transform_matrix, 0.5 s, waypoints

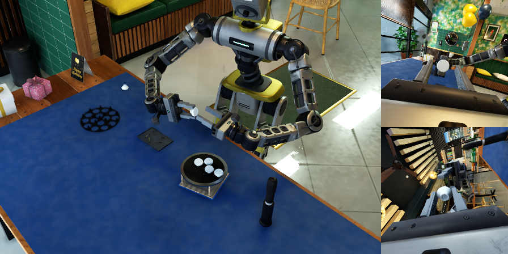R 469 -6 286, 0 97 24, 0 24 -97, 36. L 468 46 297, 1 -98 18, -100 -1 0, 54. Base. Camera 1542 733 1280, -63 -44 -64, -57 82 -1
right matrix: 1.000 -0.001 0.002 0.469 -0.002 0.235 0.972 -0.006 -0.001 -0.972 0.235 0.286; gripper: 0.036
left matrix: -0.004 -1.000 0.006 0.468 0.184 -0.007 -0.983 0.046 0.983 -0.002 0.184 0.297; gripper: 0.054
base: 0.000 0.000 0.000

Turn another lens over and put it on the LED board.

right matrix: 1.000 -0.001 0.001 0.469 -0.001 0.236 0.972 -0.006 -0.001 -0.972 0.236 0.286; gripper: 0.033
left matrix: -0.003 -1.000 0.006 0.468 0.184 -0.007 -0.983 0.035 0.983 -0.002 0.184 0.295
